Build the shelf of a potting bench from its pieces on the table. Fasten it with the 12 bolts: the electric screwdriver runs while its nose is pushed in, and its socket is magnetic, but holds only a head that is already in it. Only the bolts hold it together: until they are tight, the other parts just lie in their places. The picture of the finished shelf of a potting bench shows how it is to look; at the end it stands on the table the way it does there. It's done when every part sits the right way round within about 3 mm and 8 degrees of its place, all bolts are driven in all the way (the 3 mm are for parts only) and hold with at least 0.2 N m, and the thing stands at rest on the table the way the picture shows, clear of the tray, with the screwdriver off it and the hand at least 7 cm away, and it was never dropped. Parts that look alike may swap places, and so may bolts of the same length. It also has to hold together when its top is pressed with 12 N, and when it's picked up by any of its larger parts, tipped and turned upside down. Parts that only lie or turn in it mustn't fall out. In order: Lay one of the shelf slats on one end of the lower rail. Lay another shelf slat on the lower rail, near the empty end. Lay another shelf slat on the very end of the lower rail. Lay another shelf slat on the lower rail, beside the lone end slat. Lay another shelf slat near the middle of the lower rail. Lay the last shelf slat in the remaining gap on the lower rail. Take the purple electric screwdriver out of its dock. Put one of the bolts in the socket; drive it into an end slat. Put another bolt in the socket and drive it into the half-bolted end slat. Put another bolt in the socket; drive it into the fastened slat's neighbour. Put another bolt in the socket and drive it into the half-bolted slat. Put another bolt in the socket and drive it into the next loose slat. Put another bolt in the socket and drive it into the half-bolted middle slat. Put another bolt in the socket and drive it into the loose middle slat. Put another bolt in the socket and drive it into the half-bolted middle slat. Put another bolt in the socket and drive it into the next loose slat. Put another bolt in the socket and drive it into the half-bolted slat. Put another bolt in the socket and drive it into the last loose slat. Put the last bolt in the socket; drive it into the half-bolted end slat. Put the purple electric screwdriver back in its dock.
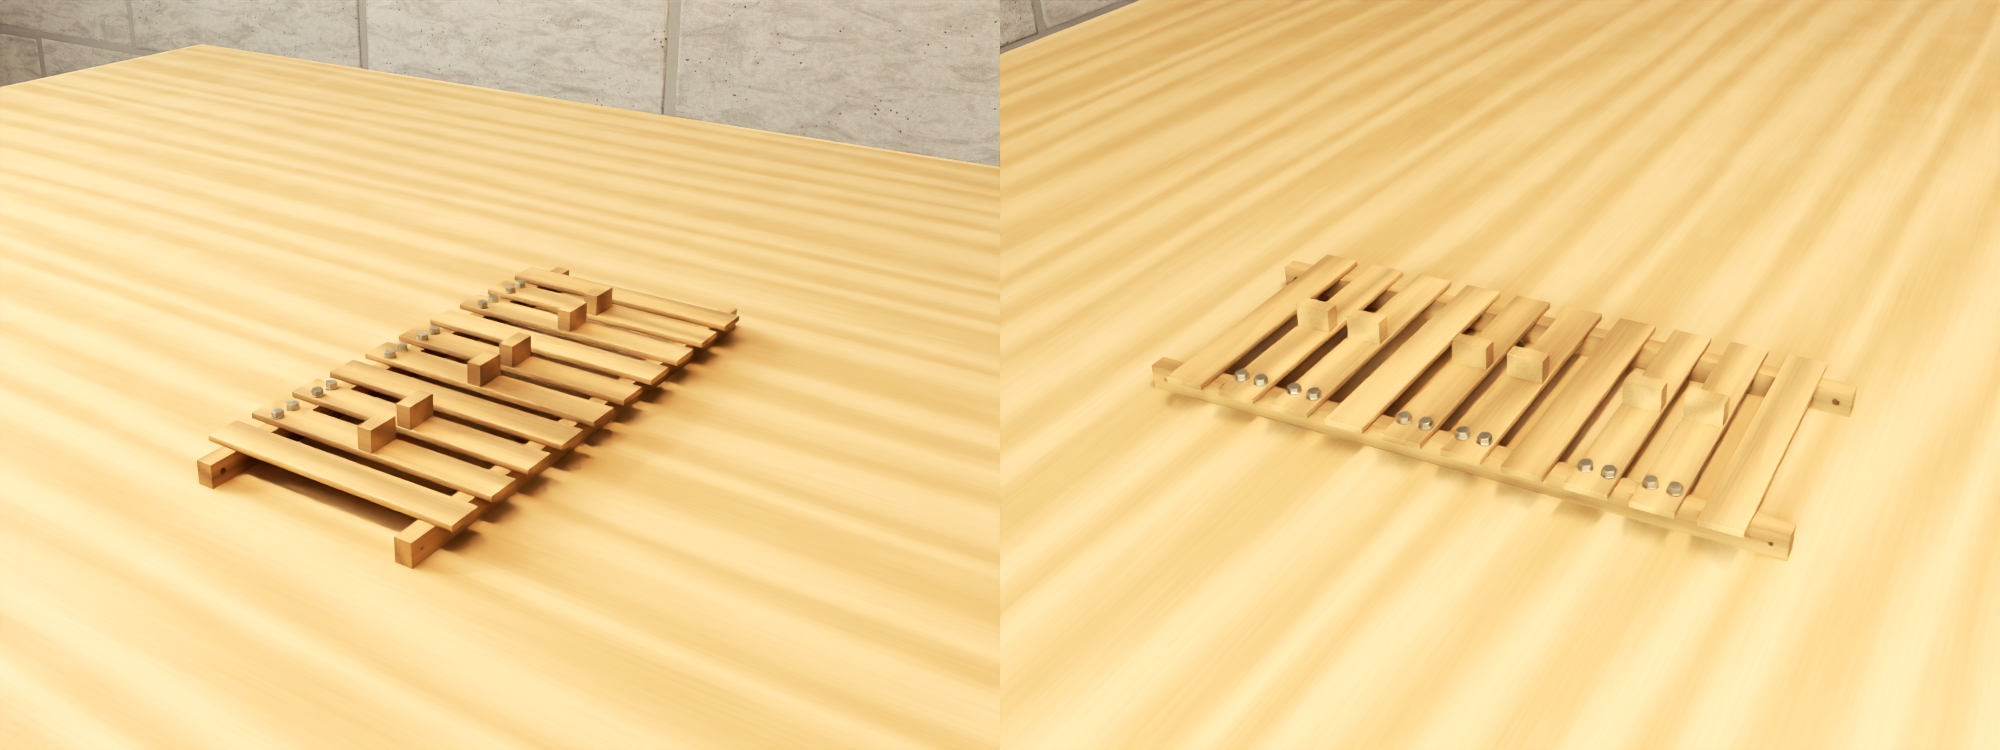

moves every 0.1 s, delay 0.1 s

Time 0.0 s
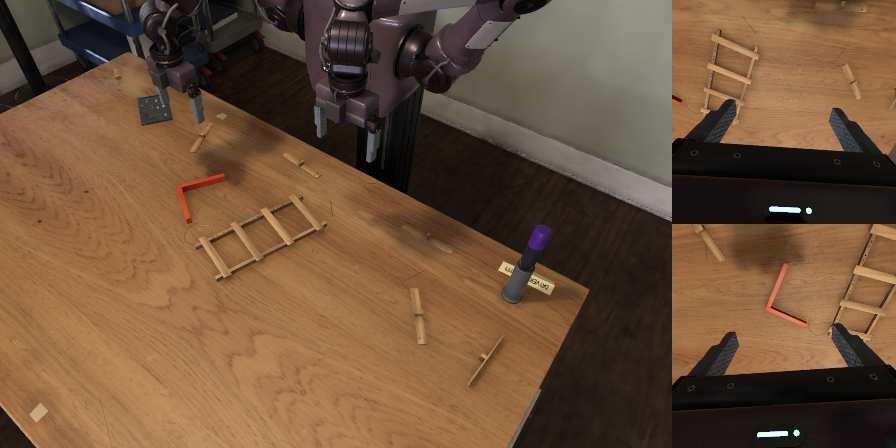C548 R413675497500600500579500438110e422592572 L507657443500600500578500438110e581585466

R501499501 L501499501
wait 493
B499498503
B495494512
B489487525
B483479538
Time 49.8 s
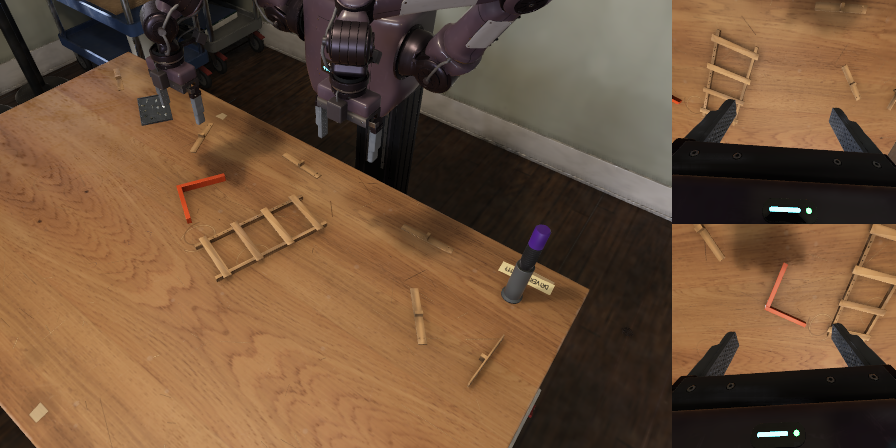C548 R413675496500600500580500439110e422592572 L508657444500600500579500439110e582585468

B478473549
B475468558
B472464566
B470461571
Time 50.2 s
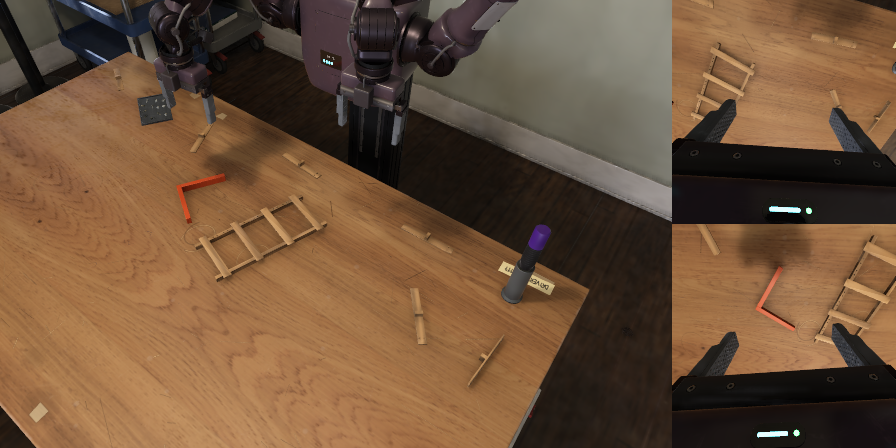C548 R419674494500600500587500451110e416592571 L520657457500600500587500451110e590585491

B469459573
B470459574
B471460572
B472463567
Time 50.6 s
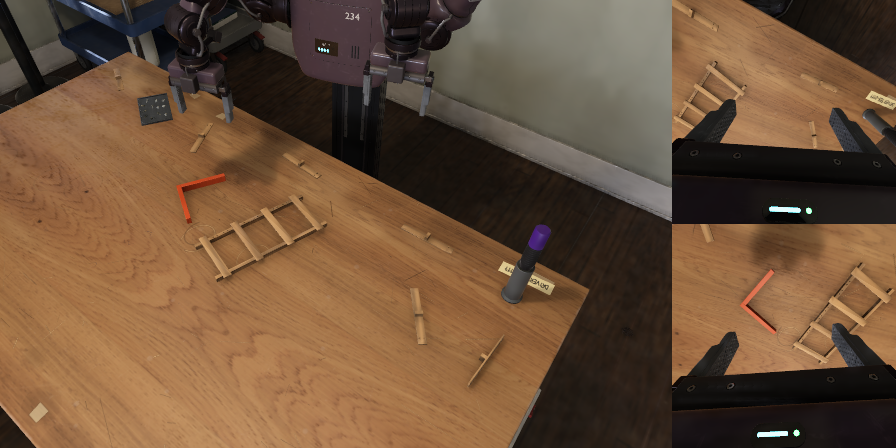C548 R428675493500600500596500472110e409592566 L535657478500600500596500472110e595585527

B474468559
B478473551
B483478540
B488485528
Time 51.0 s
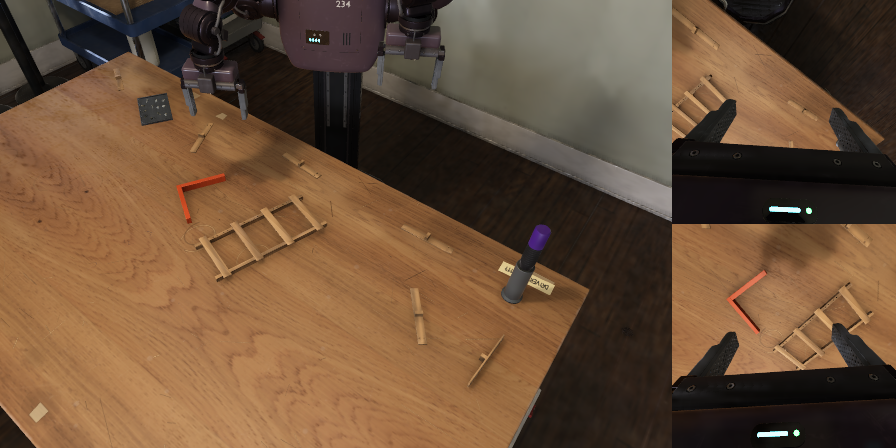C548 R435675493500600500600500490110e403592561 L543657499500600500599500490110e593585558

B494493515
hold
hold
hold
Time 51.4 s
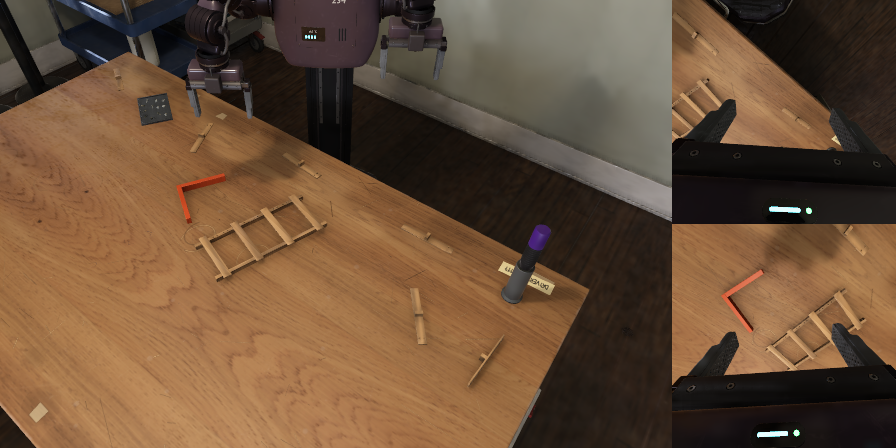C548 R438675493500600500600500496110e402592559 L545657505500600500600500495110e592585566

hold
R499499503 L499499503
hold
hold
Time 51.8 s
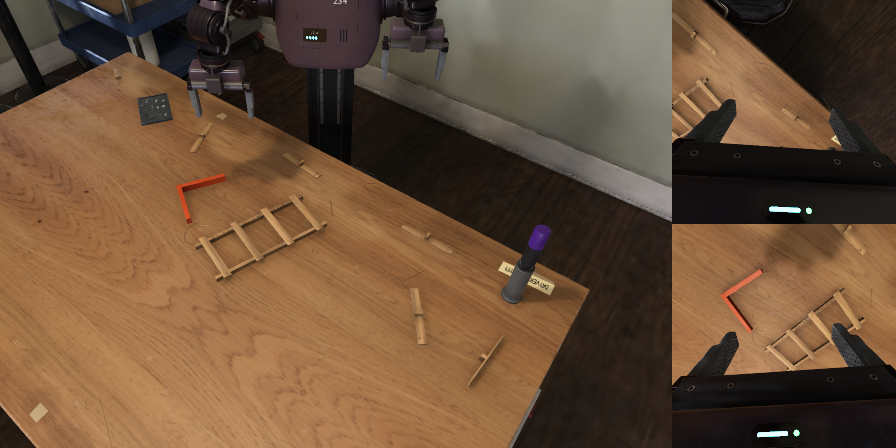C548 R438675493500600500600500496110e402592560 L545657505500600500600500495110e592585566

hold
hold
hold
hold
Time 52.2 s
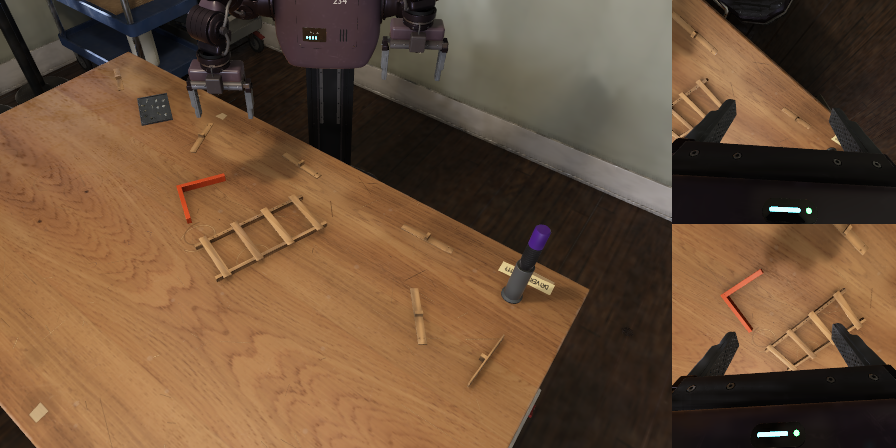C548 R438675493500600500600500496110e402592560 L545657505500600500600500495110e592585566

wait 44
R498499502500499499500
R495498504500497498500
R492497505500496497500e496499507
R490497506501495496500
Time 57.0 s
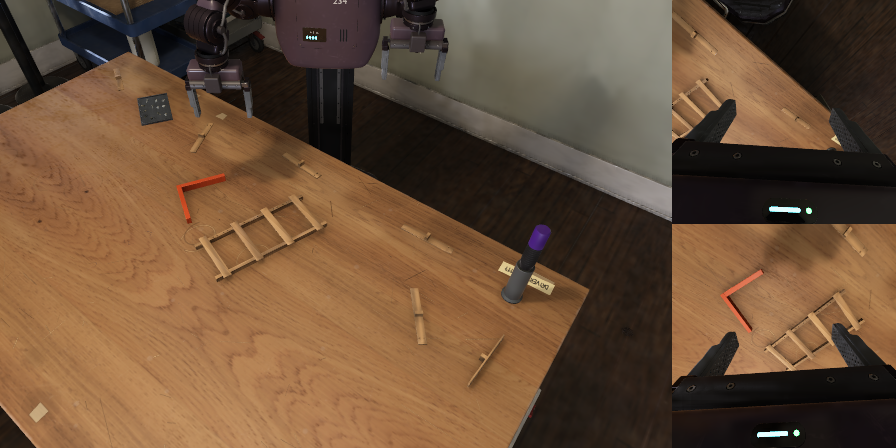C548 R437674494502600500600498498110e400592561 L545657505500600500600500495110e592585566

R490497508500493495500e492500511
R489497509500492493500
R488497511500490492500e489503517
R487497513499489490500e488503520
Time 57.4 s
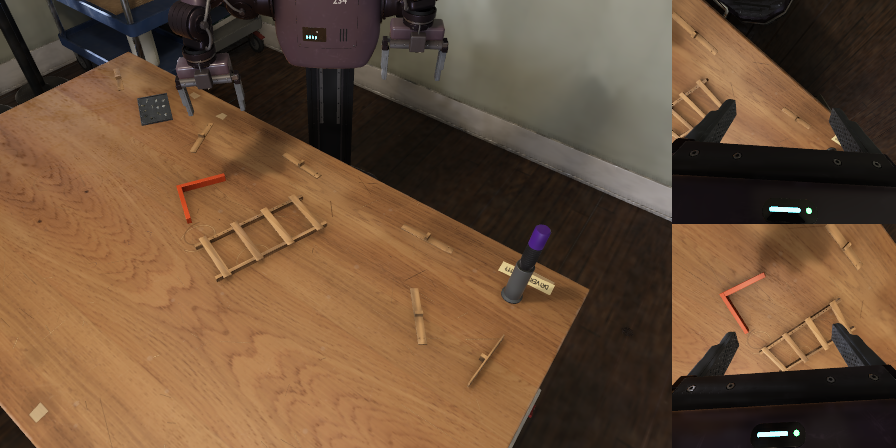C548 R433673497510600501599490508110e396593567 L545657505500600500600500495110e592585566

R489497515498487488500
R491497517498485487500e484508522
R493498518496483485500e486508523
R497498519494481483500
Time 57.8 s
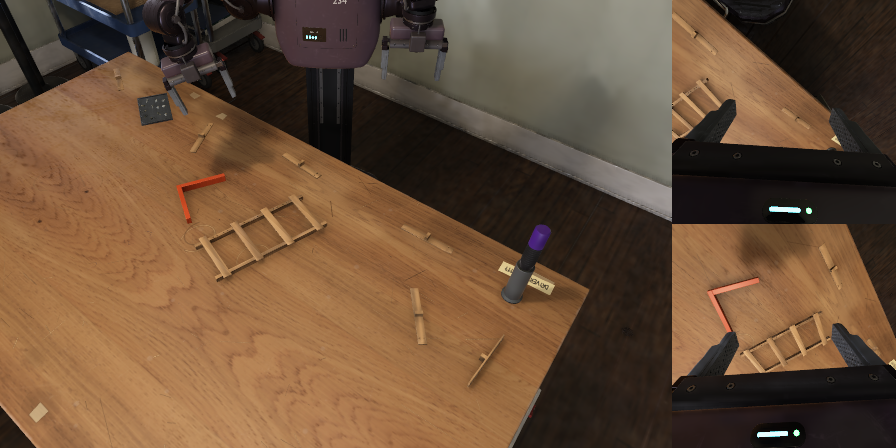C548 R427672503527596502592474528110e389596577 L545657505500600500600500495110e592585566

R501499521492479481500e482517524
R505499522490477479500
R511498523488475477500e483524521
R516497524485473475500
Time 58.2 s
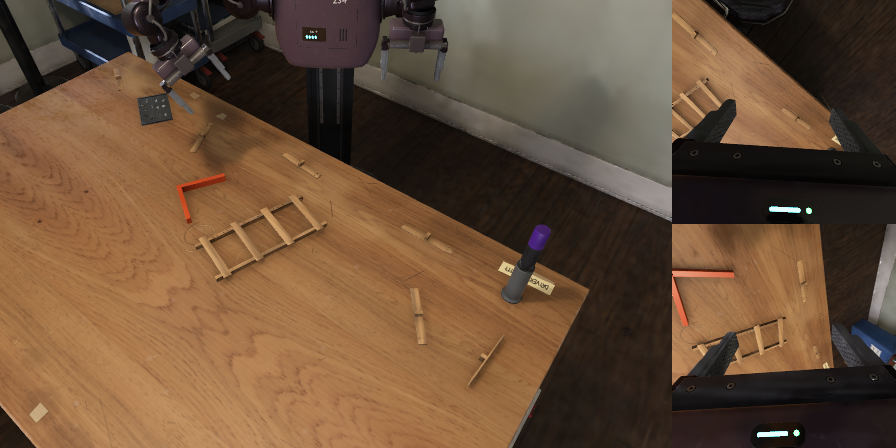C548 R427672511552585504568456559110e381604589 L545657505500600500600500495110e592585566

R519495524482473474500e483531517
R520495521480476474500
R518498513481483477500
R515503504484490482500
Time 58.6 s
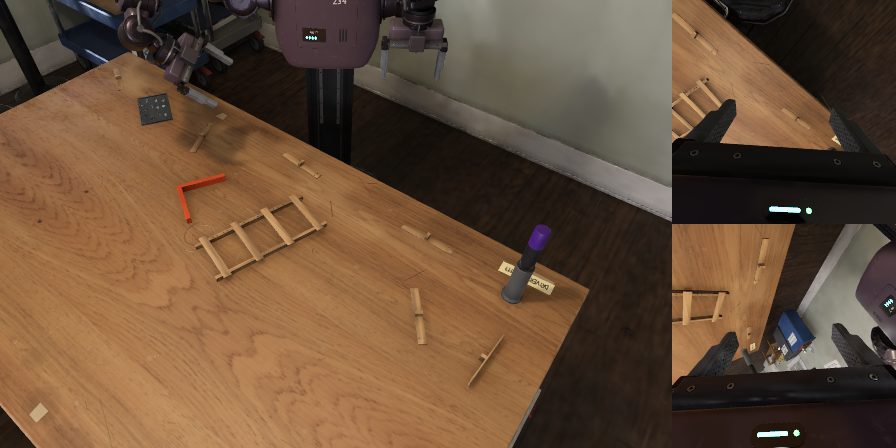C548 R435671521579561510520459589110e373618598 L545657505500600500600500495110e592586566

R513508495488497487500e488539497
R515513489491500491500e489543491
R519515487492500493500e492540485
R523515488493499495500
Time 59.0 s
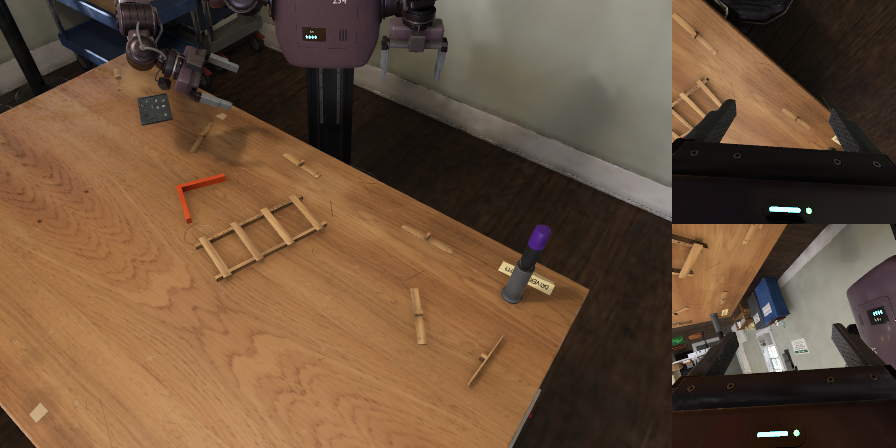C548 R441674519589544506505476597110e368634597 L545657505500600500600500495110e592586566

R529514489493497497500
R533516492494495498500e500533469
R536515494494493500500e503527465 Le499501499
R537514496493491503500e506518462
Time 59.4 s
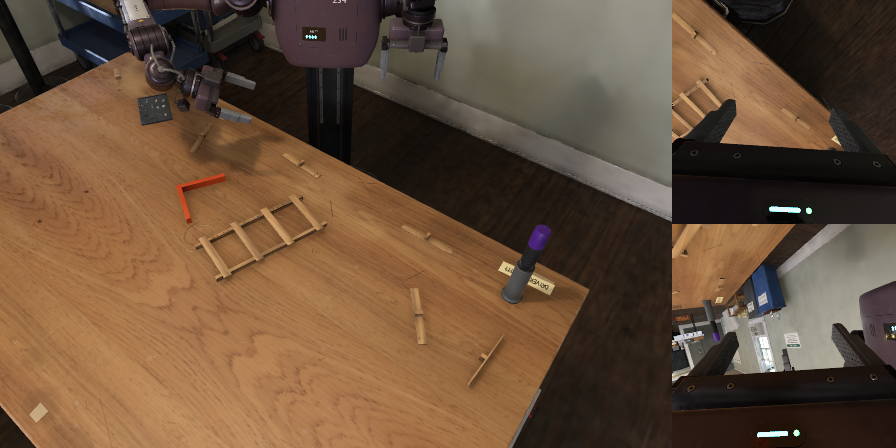C548 R453681513592539506499486599110e367649587 L545657505500600500600500495110e592585566

R541515499492489505500e509513457
R539516501492488507500e511505457
R534518503491488509500e513500459
R529517505490488511500e515495461
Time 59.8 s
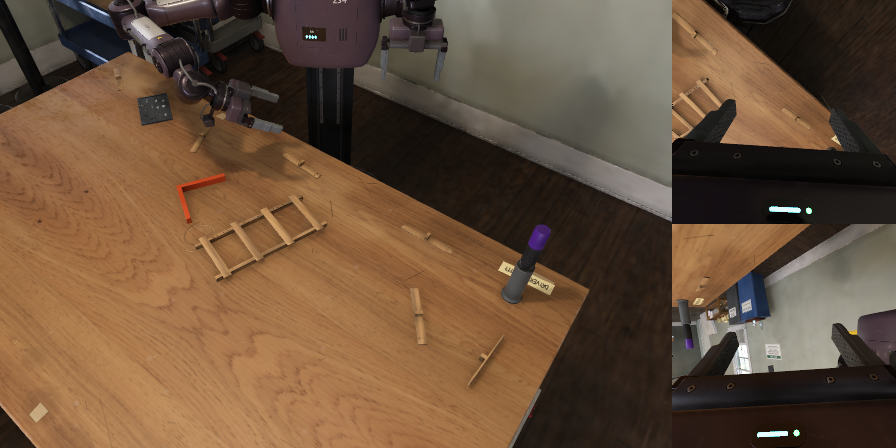C548 R469689512587546516484496599110e370654570 L545657505500600500600500495110e592586566

R524518506490488512500e516488463
R519521505490488513500e518484465
R513521503490488515500e519480467 Le498501499
R507520502489488516500e519477471
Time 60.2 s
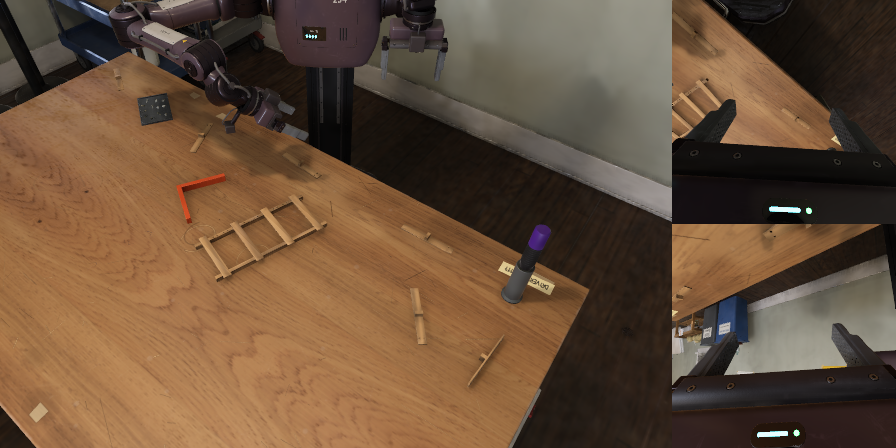C548 R480697514574563524465506594110e377650554 L545657505500600500600500495110e593584566

R500519500489489516500e520476475 Le497502500
R495517498489490516500e520474478
R491516496489490516500e520472481
R487515494489491516500e520474485
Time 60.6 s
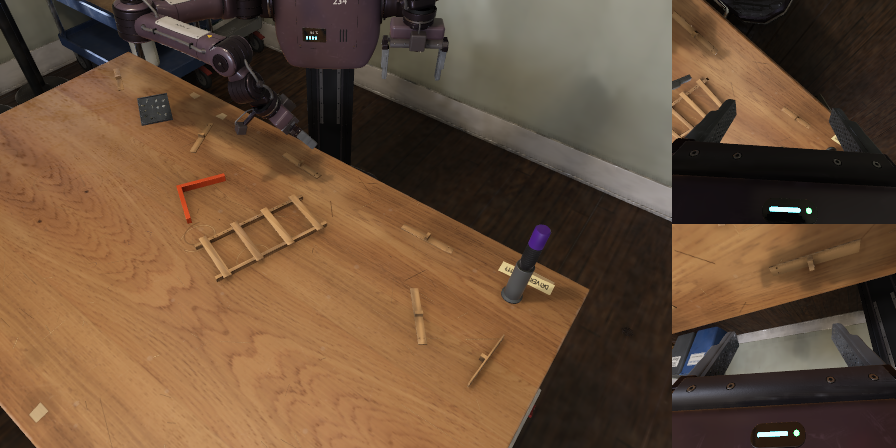C548 R481706513552583523448509585110e385639542 L545657505500600500600500495110e592585567

R483511491490492516500e519474488
R481509490490493515500e519475491
R480506489491494514500e517476494
R481503489492495513500
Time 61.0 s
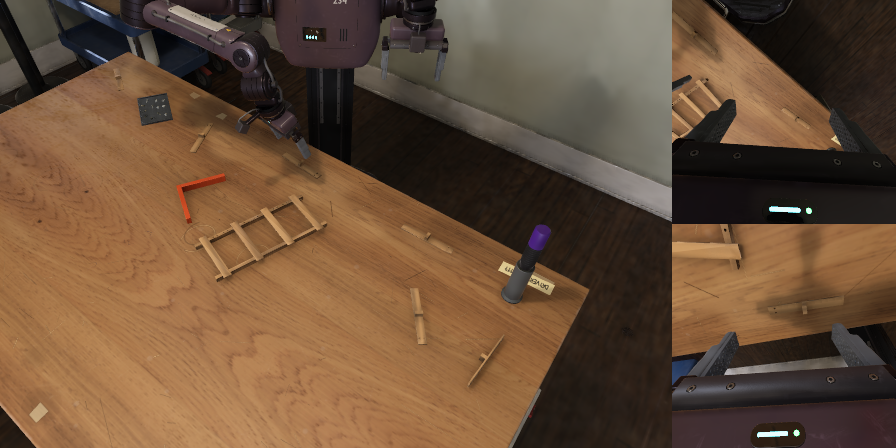C548 R474712509528595514435507576110e393628537 L545657505500600500600500495110e592585566

R482502490492496512500e515481496
R483501490493496511500
R485499491495497509500e512485499
R487498493496498507500
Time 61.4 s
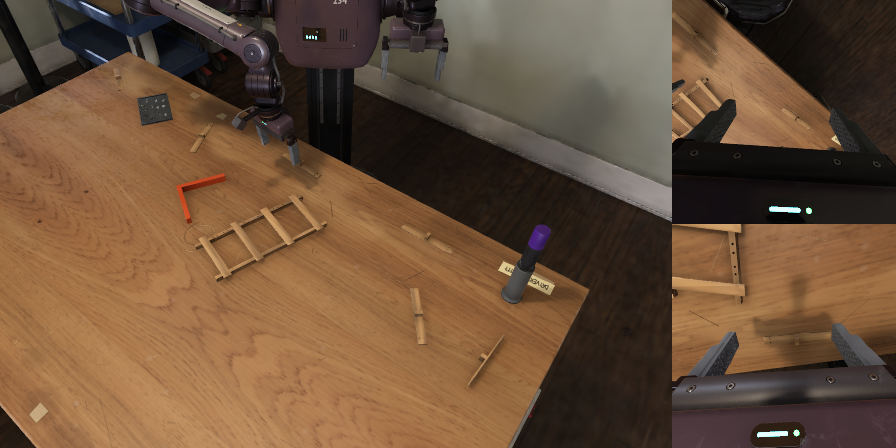C548 R466713504509600505429503570110e398620536 L545657505500600500600500495110e592585566

R490498495497498505500
R494498498498499503500
R497499499e504495499
R499499500499500501500
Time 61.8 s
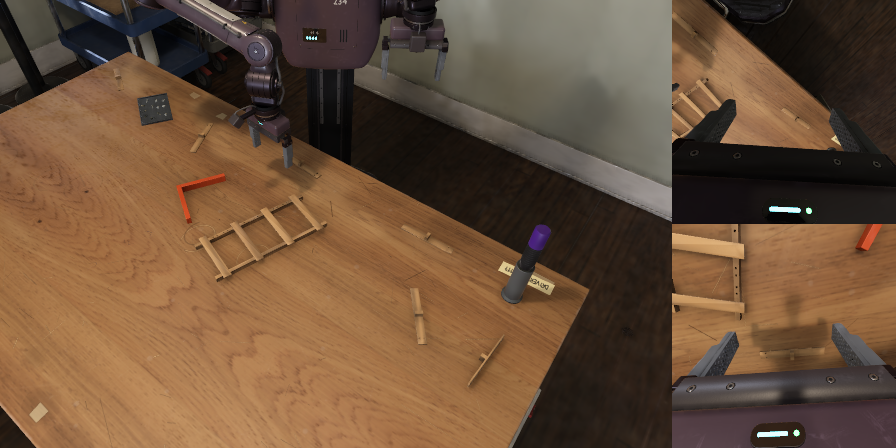C548 R461712502501600500427500568110e401616536 L545657505500600500600500495110e592585567

R500499501
hold
hold
hold
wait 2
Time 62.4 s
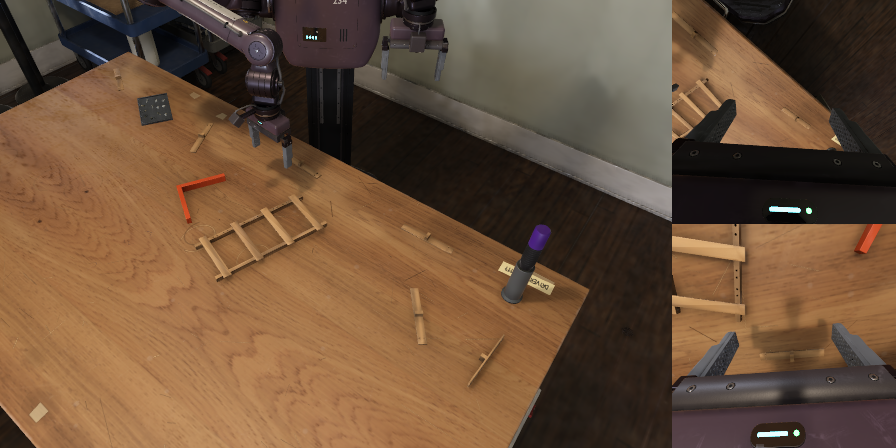C548 R461712501500600500427500568110e401615536 L545657505500600500600500495110e592585566

hold
R500500501
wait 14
R500499502500500500460
R502501504500500500460
R506502507500500500460
R511505514
R516509520
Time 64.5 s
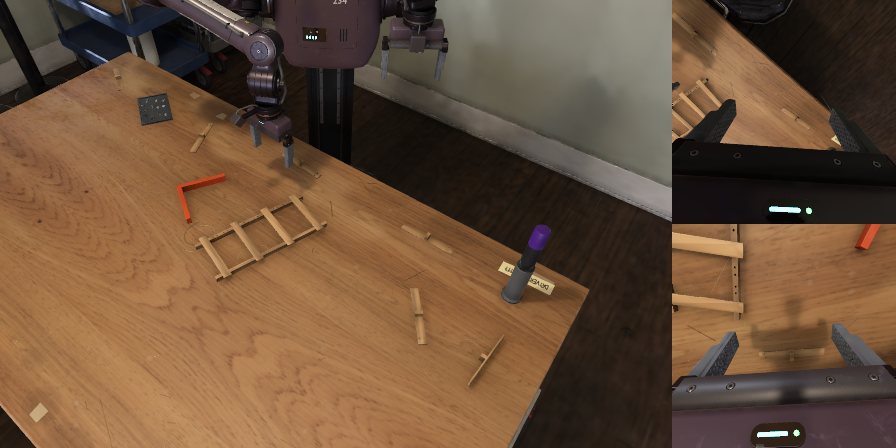C548 R463713503500600500427500569110e402615536 L545657505500600500600500495110e592585566

R523512527500499500460
R527515532500499499460
R525516531500500499460
R520516526500500500460
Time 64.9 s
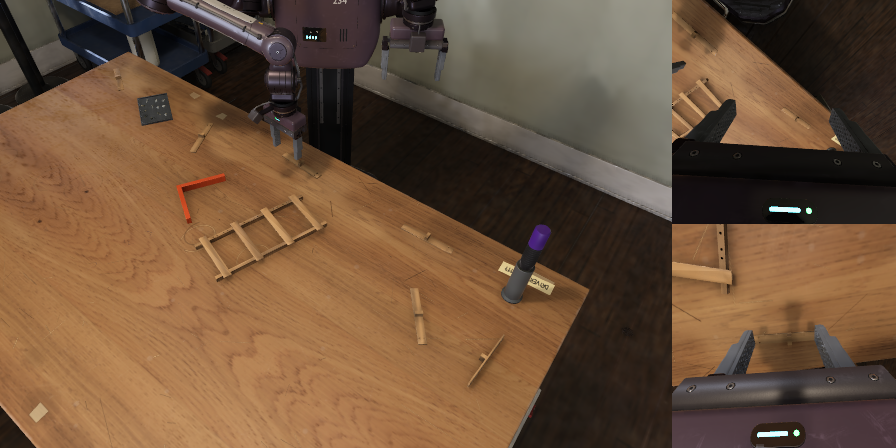C548 R472718514500600500427500568070e407618531 L545657505500600500600500495110e592585566

R514516518500500500460
R508516511500500500464e512507492
R503512505
R501508502
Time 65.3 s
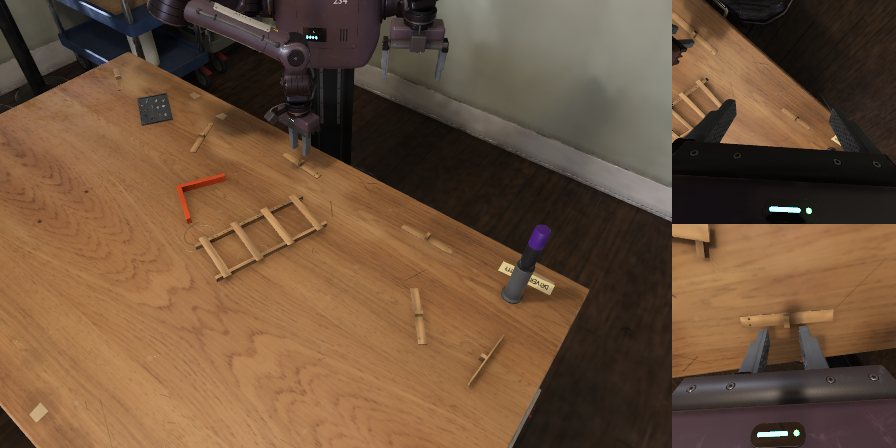C548 R479726522500600500427500568027e414621526 L545657505500600500600500495110e592585566

hold
hold
hold
hold
